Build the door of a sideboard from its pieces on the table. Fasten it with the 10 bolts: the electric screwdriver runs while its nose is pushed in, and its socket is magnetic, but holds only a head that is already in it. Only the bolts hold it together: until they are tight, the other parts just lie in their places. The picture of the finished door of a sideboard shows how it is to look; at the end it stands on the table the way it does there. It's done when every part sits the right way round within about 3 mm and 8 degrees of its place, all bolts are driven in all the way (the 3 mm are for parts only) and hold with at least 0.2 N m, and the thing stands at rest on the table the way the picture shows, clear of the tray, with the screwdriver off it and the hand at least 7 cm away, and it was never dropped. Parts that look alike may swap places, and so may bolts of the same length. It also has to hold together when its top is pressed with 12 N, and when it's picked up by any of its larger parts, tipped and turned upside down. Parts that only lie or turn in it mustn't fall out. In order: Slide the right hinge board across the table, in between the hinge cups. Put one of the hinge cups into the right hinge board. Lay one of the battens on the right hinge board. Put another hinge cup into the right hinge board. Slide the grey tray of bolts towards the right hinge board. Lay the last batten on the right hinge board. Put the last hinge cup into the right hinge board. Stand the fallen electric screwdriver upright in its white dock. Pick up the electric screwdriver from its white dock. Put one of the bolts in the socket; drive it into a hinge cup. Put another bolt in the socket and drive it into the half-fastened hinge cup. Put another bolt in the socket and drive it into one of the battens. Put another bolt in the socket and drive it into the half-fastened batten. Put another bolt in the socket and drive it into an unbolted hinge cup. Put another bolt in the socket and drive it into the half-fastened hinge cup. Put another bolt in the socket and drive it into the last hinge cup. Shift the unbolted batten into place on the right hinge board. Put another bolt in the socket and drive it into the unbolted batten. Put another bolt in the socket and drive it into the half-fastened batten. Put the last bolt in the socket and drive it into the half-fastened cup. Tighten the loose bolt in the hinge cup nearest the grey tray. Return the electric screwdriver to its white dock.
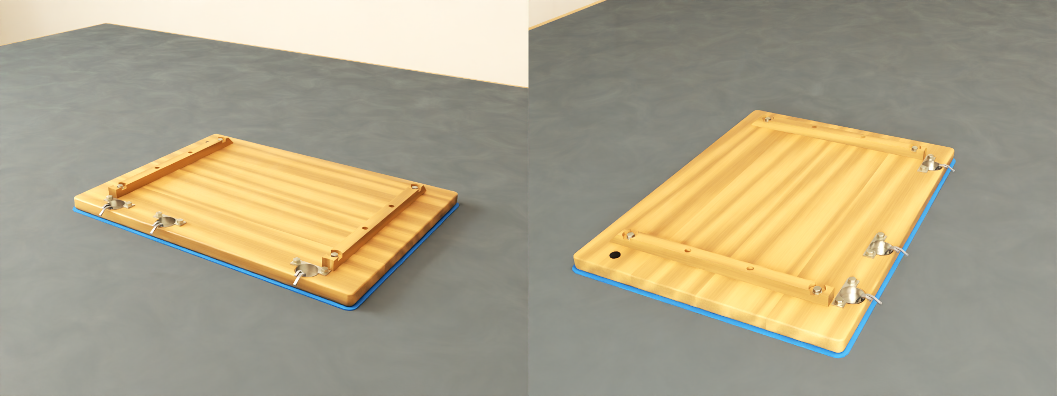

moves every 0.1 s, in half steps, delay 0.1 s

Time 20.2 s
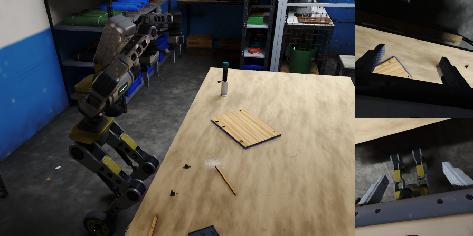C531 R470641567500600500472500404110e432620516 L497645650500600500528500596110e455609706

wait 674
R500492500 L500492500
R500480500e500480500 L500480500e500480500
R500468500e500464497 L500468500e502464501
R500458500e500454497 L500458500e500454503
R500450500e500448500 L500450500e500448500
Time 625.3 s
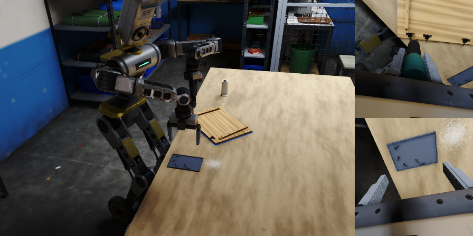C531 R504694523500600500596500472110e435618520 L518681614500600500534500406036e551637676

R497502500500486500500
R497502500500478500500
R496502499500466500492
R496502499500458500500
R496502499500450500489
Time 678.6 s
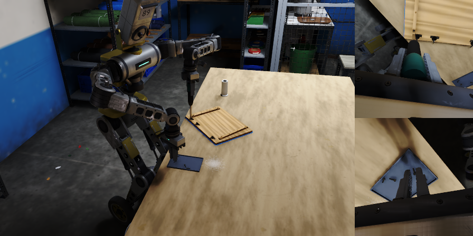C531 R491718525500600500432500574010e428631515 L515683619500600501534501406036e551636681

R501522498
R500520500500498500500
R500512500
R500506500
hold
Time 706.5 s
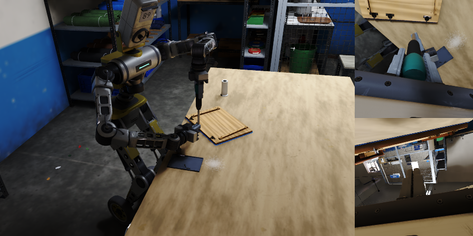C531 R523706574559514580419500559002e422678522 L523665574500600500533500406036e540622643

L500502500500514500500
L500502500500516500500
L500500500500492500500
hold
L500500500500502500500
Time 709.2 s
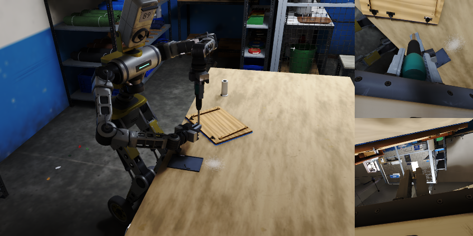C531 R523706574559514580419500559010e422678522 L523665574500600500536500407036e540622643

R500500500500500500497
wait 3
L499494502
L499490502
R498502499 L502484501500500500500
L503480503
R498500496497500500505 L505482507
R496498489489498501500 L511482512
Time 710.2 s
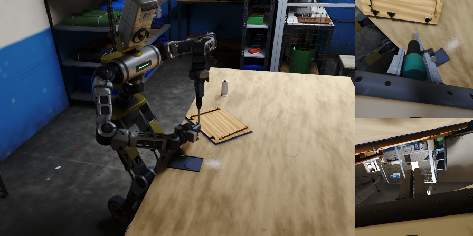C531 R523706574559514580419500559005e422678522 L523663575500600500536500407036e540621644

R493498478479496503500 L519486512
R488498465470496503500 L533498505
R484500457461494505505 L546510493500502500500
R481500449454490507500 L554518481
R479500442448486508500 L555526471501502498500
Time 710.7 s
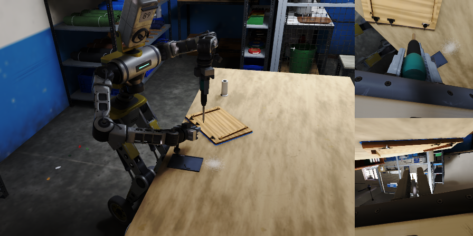C531 R521706567555533576417511555015e421669518 L531662576500600500535500406036e541622646

R478502438447486509500 L552532465
R478502438448484510505 L543536466498502499500
R476504436448480510500 L532536472498502499500e492514479
R477506435448478513500 L520532483
R475508435451478516500 L508526491
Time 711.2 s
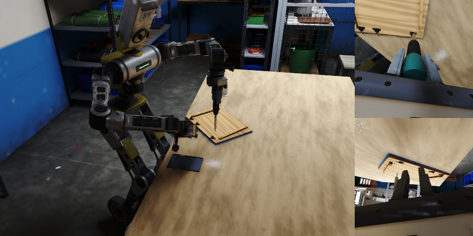C531 R515707550541570558409527532020e422652514 L544671568500600500534500406036e539627639

R475510435453476517506e523458501 L503518497
R475512435453474517500 L500508500
R476512434453472520505 L500502500
R475516435457472521500
R478518441463476521500
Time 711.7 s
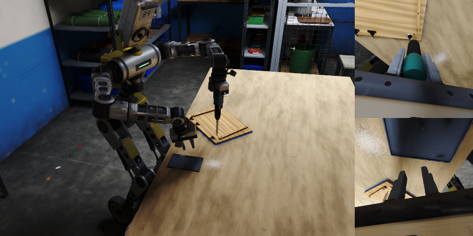C531 R508710530516596523402518494031e429641515 L545675567501600500534500406036e539629638

R478520452470480519500
R485520463476484516500
R490522475482488511500
R493520486490492505500
R497516495
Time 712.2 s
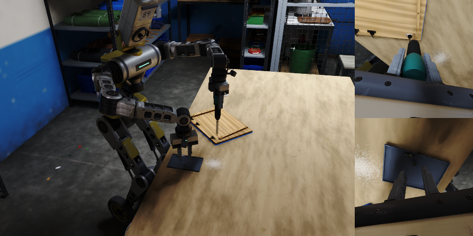C531 R504715519501600502403501477031e434640516 L545675567501600500534500406036e539629638

R501510498499500502500
hold
hold
hold
hold
hold
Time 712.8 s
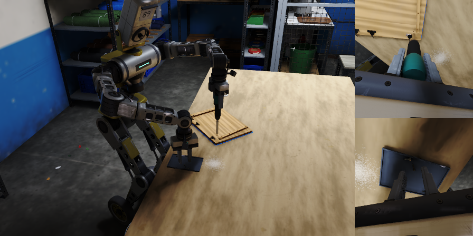C531 R504717519500600500403500476031e435641517 L545675567501600500534500406036e539629638

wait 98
L497498503
L495500503
L489500506
L484500510
L481500513
L480502514
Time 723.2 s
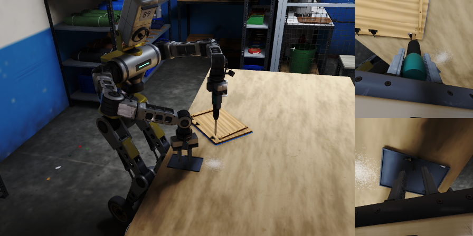C531 R504717519500600500403500476031e435641517 L543676568501600500534500406036e540629640

L481502513
L485502508500502503500
L490502505
L496502502500500500500
hold
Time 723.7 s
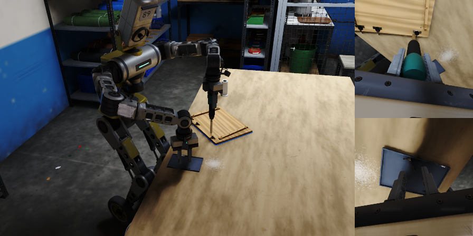C531 R504717519500600500403500476031e435641517 L538677571500600500533500406036e542629642

hold
hold
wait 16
L502498501
L503500503
L506502502
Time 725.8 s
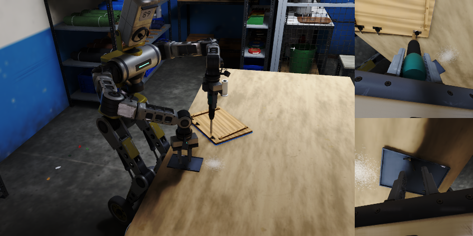C531 R504717519500600500403500476031e435641517 L539677571500600500533500406036e542630643

L507504504
L507504504
L503504503
L502504501
hold
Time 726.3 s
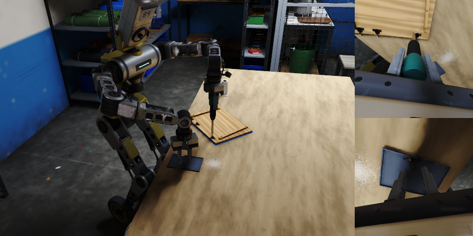C531 R504717519500600500403500476031e435641517 L540679572500600500533500406036e542630643

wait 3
L499498502
hold
L498498499
hold
L498500499
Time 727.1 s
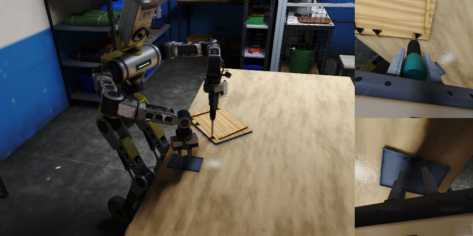C531 R504717519500600500403500476031e435641517 L540679572500600500533500406036e543631644

L500500500
hold
L502498501
hold
hold
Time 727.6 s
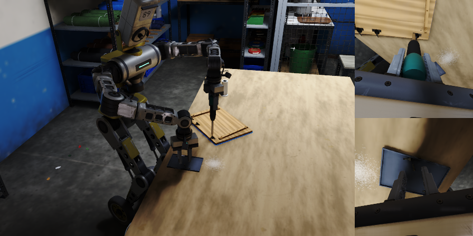C531 R504717519500600500403500476031e435641517 L540679572500600500533500406036e543631644

L499500502
hold
L497498500
hold
L497498497
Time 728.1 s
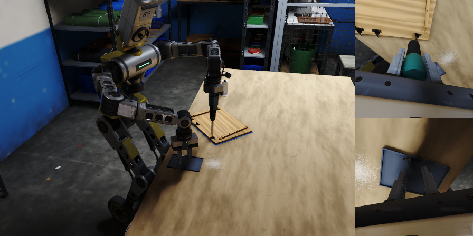C531 R504717519500600500403500476031e435641517 L540680572500600500533500406036e543631644

L500498497
hold
L502498501
hold
hold
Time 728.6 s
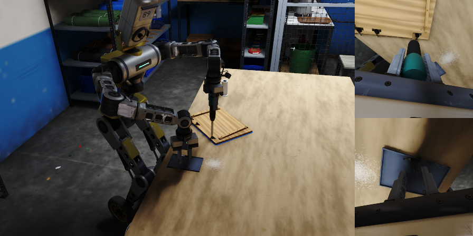C531 R504717519500600500403500476031e435641517 L540680572500600500533500406036e543631643

hold
hold
L499498502
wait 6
L500500500
L500504500
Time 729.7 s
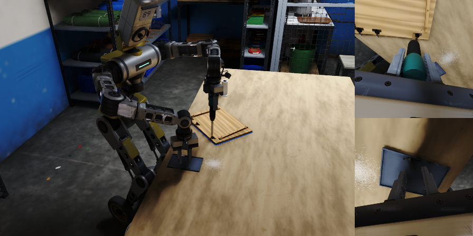C531 R504717519500600500403500476031e435641517 L540680572500600500533500406036e543631644

L500506500
L500508500
L500508500
hold
hold
hold
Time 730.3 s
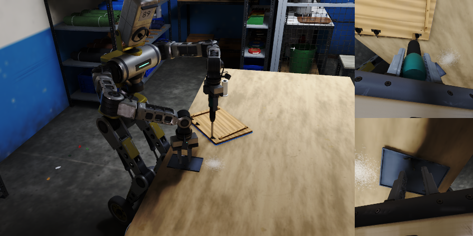C531 R504717519500600500403500476031e435641517 L540681572500600500533500406036e543632644

L500504500
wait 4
Le503542497
hold
R500500500
hold
hold
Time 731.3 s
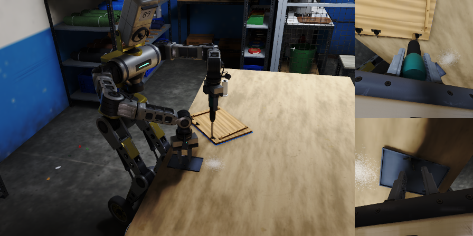C531 R504717519500600500403500476031e435641516 L540681572500600500533500406036e543637643

L500506500
hold
L500508500
L500510500
L500510500
L500510500
L499510502
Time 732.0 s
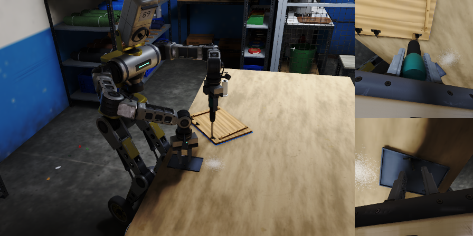C531 R504717519500600500403500476031e435641516 L540681572500600500533500406036e543637643

L499510502
hold
hold
hold
hold
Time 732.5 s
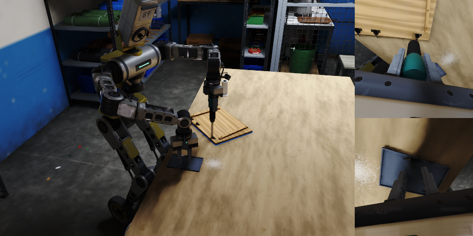C531 R504717519500600500403500476031e435641516 L539682572500600500533500406036e543637643

L500508500
L501508498
hold
hold
hold
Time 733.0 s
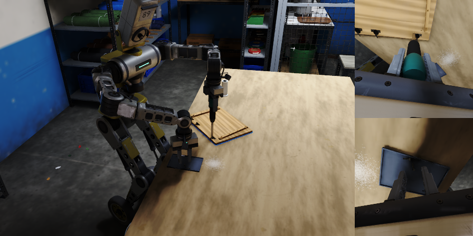C531 R504717519500600500403500476031e435641516 L540682572500600500533500406036e543637643

L502508501
hold
hold
L500508500
hold
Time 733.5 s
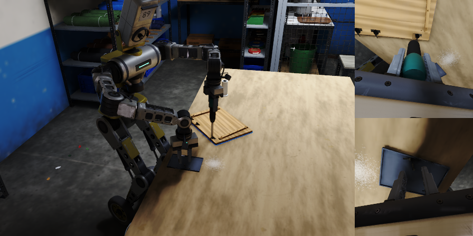C531 R504717519500600500403500476031e435641516 L540682572500600500533500406036e543637643

hold
hold
hold
L500506500
hold
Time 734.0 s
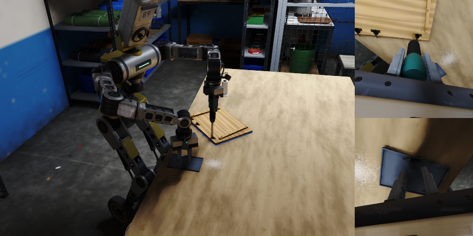C531 R504717519500600500403500476031e435641516 L540682572500600500533500406036e543637643

hold
hold
hold
hold
hold
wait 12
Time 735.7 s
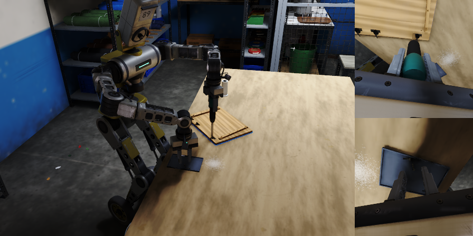C531 R504717519500600500403500476031e435641516 L540682572500600500533500406036e543637643

hold
hold
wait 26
R500494500
R500486500 L500504500
R500474500 L500500500
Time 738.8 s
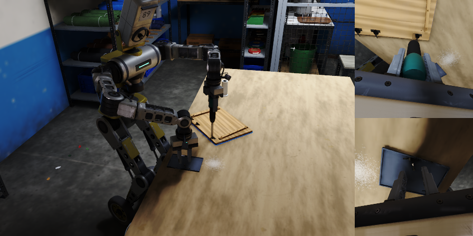C531 R504717519500600500403500476031e435641516 L540682572500600500533500406036e543637643

R500464500 L500496500
R500460500 L500490500
R500458500 L499480502
R500464500 L499464502
R500474500 L500456500
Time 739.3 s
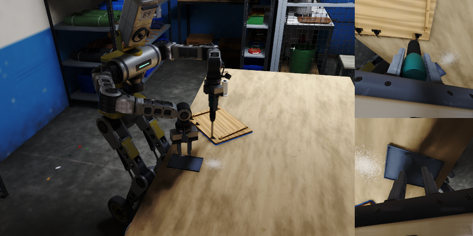C531 R504707519500600500403500476031e433637516 L540680572500600500533500406036e543636643

R500486500 L501448498
L498440499
L500436500e491462495
L500438500e489450498
L500446500
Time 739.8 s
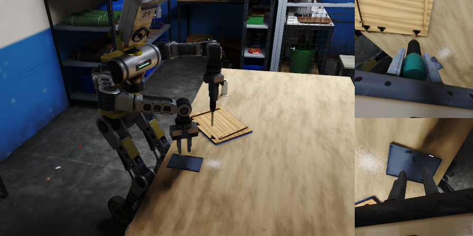C531 R504704518500600500403500476031e433635516 L540665572500600500533500406036e541629641

L497456500e489468498
L497466500
L500476500e493480499
L501488498
hold
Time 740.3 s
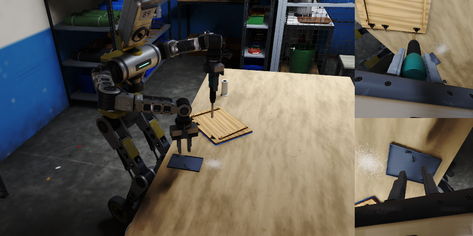C531 R504704518500600500403500476031e433635516 L539655572500600500533500406036e539620641

hold
hold
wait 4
R502500501 L500496503 B500500502
R509500505500498500500 L503496508500498500500 B500500512
R522500514500494500500 L514498520500494500500 B500500527
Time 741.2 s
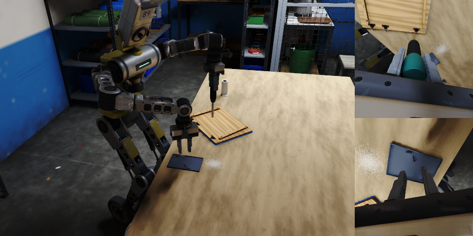C531 R505704519500600500403500475031e433635516 L540654572500600500534500406036e538620641

R539498526500490500500 L524498537500490500500 B500500542
R548498534500488500500 L526498547499488502500 B500500554
R545500534500490500500 L521498545499490502500e516498546 B500500563
R535500530498492499500 L515498540500492500500 B500500569
R524500524498492499500 L509496529501492498500 B500500570
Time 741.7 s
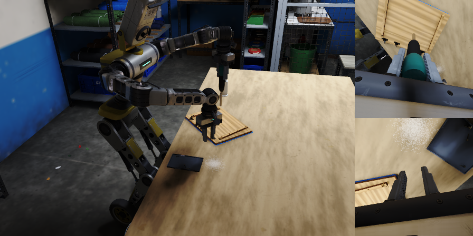C531 R535704544499600500414500449031e463636523 L555654605500600499559500419036e540620668

R512498513 L502496515 B500500568
R500500500 L498498499500500500500 B500500561
R491500486501504498500 L496498486500504500500 B500500551
R483500474501506498500 L495498472500506500500 B500500539
R476500460500510500500 L496498459500508500500 B500500524
